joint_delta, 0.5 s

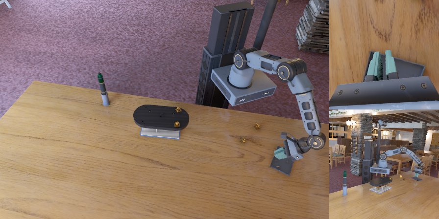R joints -3 60 73 -33 72 139, 564 -76 58, -29 -54 -79, -87 49 0, 10. Torso joints 480. Base. Camera 969 -854 1088, -63 25 -73, 35 94 1

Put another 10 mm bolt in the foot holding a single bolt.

R497521493493485502500 B500500500
